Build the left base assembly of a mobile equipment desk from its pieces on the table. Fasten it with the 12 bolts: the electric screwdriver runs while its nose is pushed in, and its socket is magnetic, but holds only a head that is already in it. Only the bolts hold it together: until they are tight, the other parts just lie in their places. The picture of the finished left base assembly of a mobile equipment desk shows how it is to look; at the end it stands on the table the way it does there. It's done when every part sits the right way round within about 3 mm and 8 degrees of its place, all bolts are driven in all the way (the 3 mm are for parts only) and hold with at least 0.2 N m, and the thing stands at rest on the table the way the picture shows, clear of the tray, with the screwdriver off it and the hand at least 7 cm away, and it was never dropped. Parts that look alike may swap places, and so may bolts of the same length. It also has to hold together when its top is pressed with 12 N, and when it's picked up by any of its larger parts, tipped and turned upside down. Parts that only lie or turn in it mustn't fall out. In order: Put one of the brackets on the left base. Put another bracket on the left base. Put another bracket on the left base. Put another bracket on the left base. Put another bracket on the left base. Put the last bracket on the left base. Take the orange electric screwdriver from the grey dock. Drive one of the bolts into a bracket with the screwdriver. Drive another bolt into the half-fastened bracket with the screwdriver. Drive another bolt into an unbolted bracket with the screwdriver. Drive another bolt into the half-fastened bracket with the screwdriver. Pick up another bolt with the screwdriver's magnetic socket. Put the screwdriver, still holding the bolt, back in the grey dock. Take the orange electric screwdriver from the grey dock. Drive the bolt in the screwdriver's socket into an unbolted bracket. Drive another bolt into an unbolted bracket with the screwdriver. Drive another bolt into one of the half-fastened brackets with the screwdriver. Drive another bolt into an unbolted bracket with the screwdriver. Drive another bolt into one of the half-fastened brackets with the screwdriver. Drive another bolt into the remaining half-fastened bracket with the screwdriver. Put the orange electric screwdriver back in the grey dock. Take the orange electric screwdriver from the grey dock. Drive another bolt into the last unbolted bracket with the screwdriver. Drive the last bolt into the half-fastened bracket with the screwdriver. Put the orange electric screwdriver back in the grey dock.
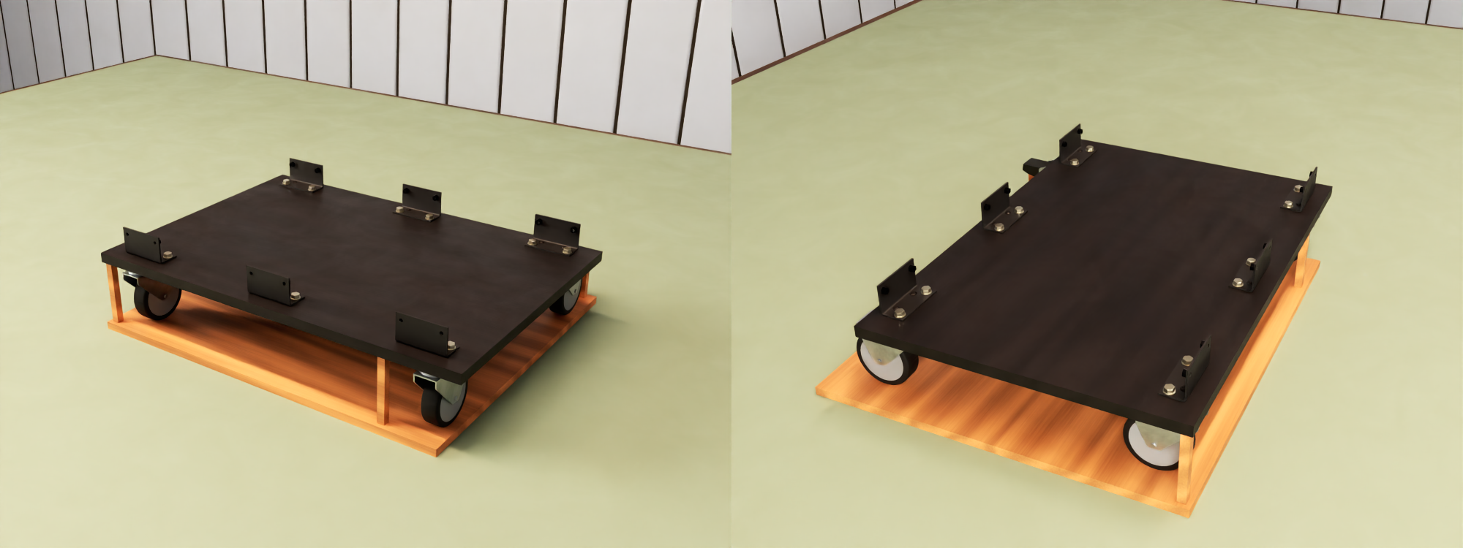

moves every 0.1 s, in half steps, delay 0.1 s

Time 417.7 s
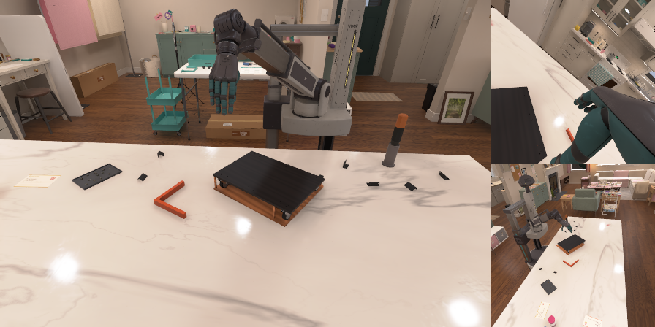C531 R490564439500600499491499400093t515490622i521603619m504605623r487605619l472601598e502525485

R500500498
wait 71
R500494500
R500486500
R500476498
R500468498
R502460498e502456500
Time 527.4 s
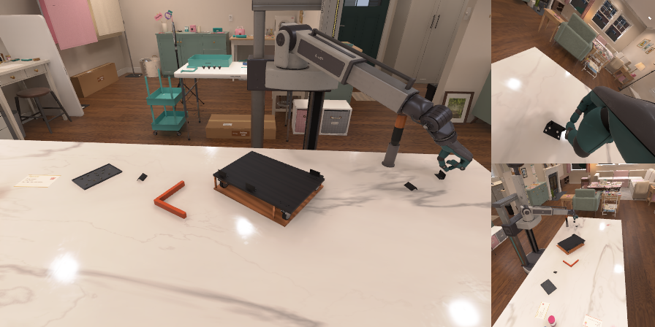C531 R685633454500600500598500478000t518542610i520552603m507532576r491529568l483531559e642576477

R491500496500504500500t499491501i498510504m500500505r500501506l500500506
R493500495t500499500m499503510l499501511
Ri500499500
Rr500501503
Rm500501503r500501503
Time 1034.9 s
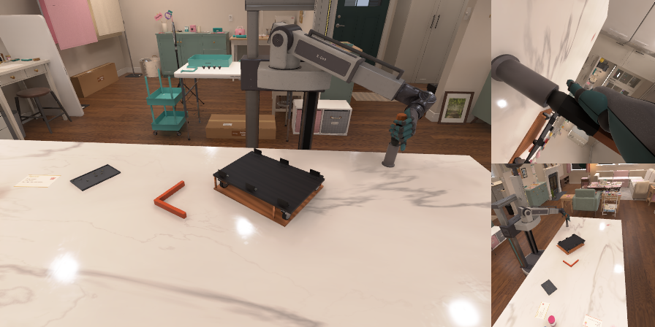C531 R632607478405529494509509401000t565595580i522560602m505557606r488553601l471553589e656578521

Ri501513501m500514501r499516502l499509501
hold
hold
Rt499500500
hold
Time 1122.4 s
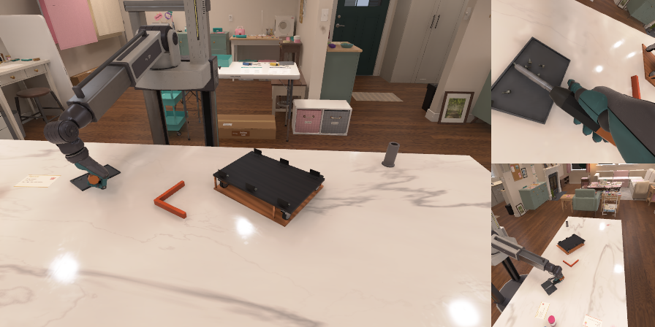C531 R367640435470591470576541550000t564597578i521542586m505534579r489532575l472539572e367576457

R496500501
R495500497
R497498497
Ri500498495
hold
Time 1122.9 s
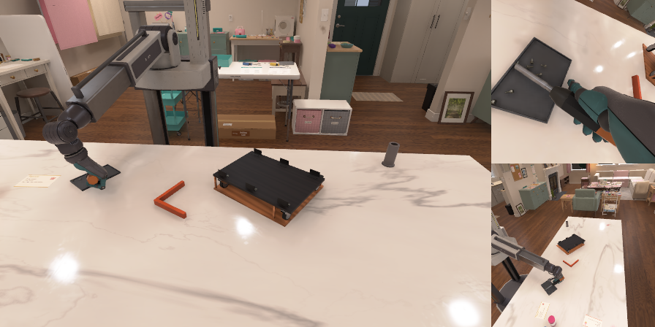C531 R367640435470591471576541550000t564597578i521542586m505534579r489532575l472539572e367576457

hold
R500494498
R501490494
R491490486500510500500
R472492478500526500500
R459492472500536500500
R455490471500538500500
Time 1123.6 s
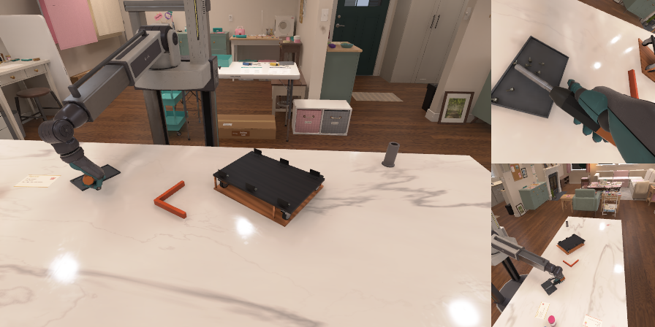C531 R364638432468591473580541543000t564597578i521542586m505534579r489532575l472539572e364575454

R453490476500536500500
R453492482500538500500
R454492488500538500500
R453490490500536500500
R462490494500530500500
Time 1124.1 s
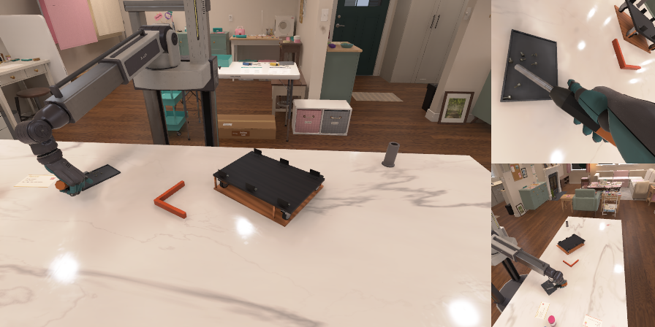C531 R351637427461591486590541512000t564597578i521542586m505534579r489532575l472539572e353573450

R476494495500520500500
R489496496500510500500
hold
hold
hold
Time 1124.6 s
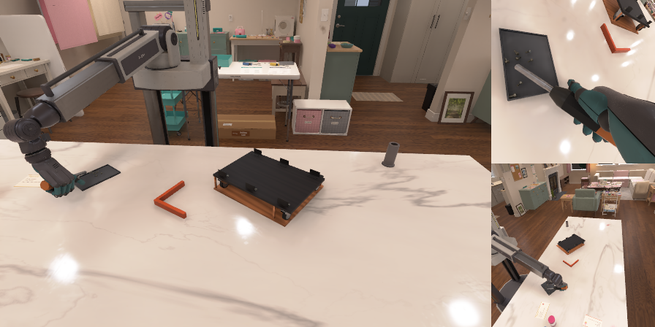C531 R345635426459591493591541497000t564597578i521542586m505534579r489532575l472539572e347572450

hold
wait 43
R493500504502506500500
R479506509502516500500
R465512516500526500500
R456518524500534500500
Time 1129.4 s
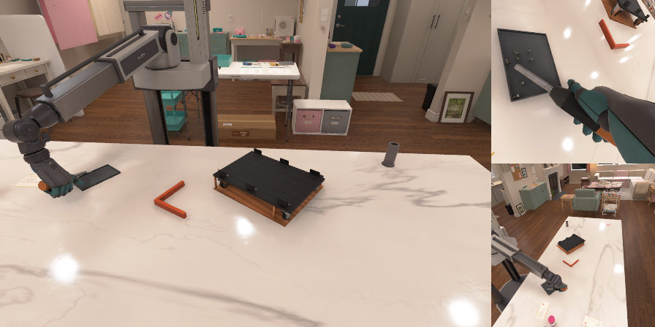C531 R342637427459591497591541490000t564597578i521542586m505534579r489532575l472539572e346573451

R461516525500530500500
R476512522500520500500
R491508516500510500500
R499504513
R505500511i500498495
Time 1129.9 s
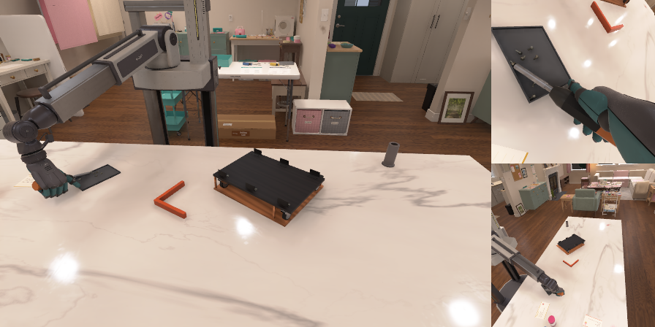C531 R335640433459591505587541472000t564596578i521542586m505534579r489532575l472539572e339576458

R509500514
R517500521
R523500530
R526500533
R526498533
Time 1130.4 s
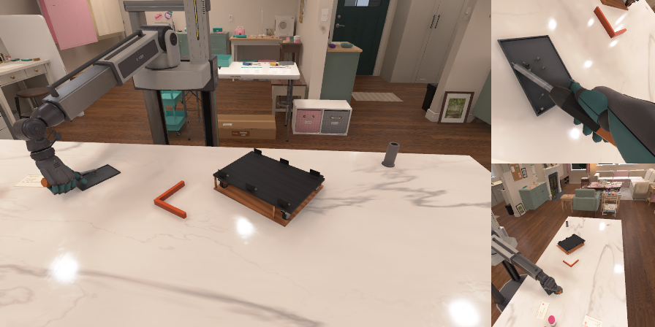C531 R340640439459591505587541472000t564596578i521542586m505534579r489532575l472539572e343576463

R521496530
R516498523
R512500516
R509500510
R504500507
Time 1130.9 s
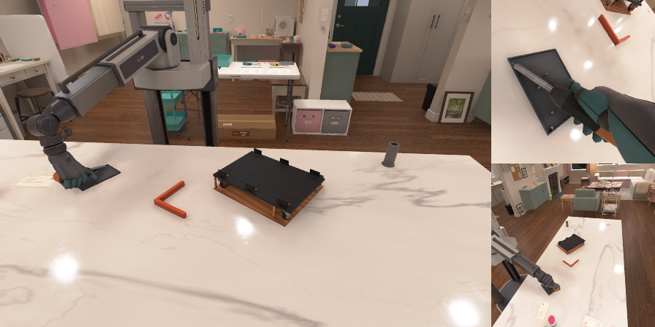C531 R345640446459591505587541472000t564597578i521542586m505534579r489532575l472539572e348576470

R503500505
R501498504
R500498502
hold
R500502502
R499502504
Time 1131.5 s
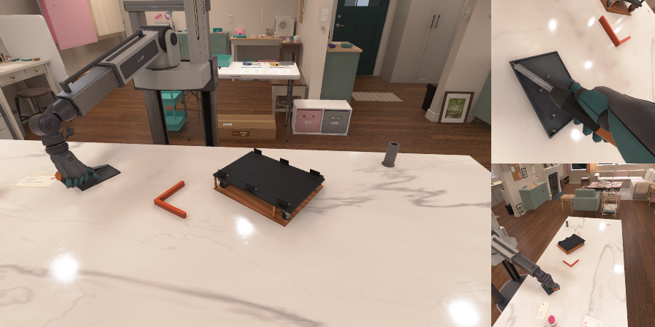C531 R345640447459591505587541472000t564597578i521542586m505534579r489532575l472539572e349576471

R497502507
R497502507
R497504507r500500494
R498504509
R498502509
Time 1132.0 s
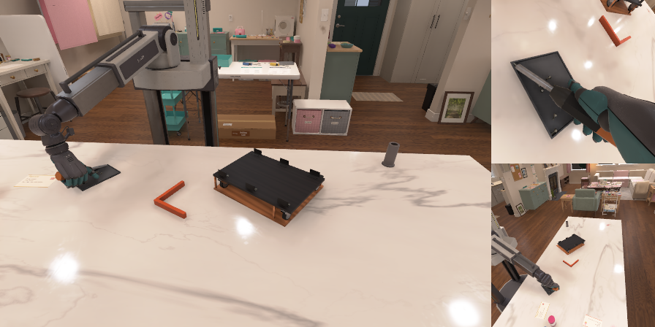C531 R345641448459591506587541472000t564597578i521542586m505534579r489532575l472539572e348576472

R498504509
R500504508
hold
R499504506
hold
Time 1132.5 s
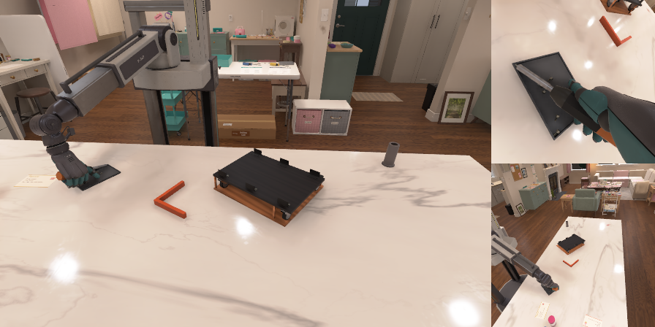C531 R345641449459591507587541471000t563597578i521542586m505534579r489532574l472539572e348576472

R497502503496496501500
R498500500
R498498500
R500498498
R500496498
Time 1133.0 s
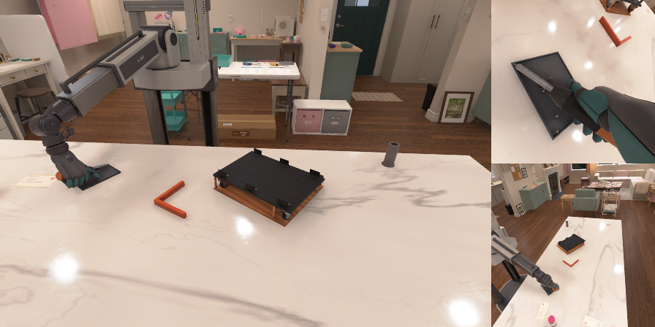C531 R345641448460591507587540472000t564597578i521542586m505534579r489532575l472539572e348576472

R499494494
R498490490
R496486484
R495478479
R494470475
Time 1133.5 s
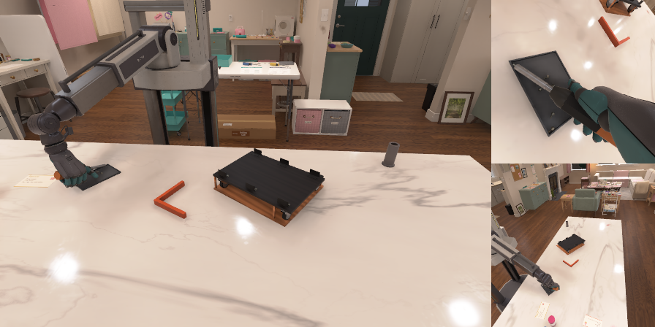C531 R345639446459591505587541472000t564597578i521542586m505534579r489532575l472539572e348575471

R492466473
R493472477
R494482485
R498492490
R499496496
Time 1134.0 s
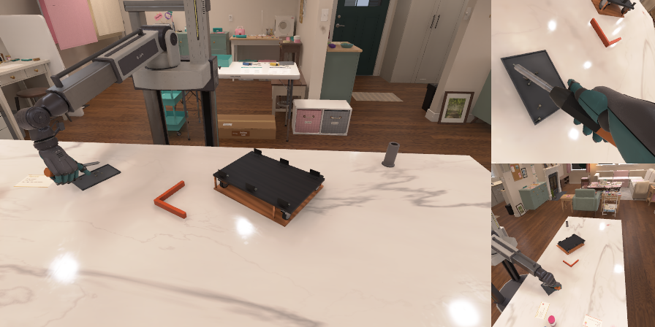C531 R343632440459591504587541472000t564597578i521542586m505534579r489532575l472539572e346569465

hold
hold
hold
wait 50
R510496500
R525490501
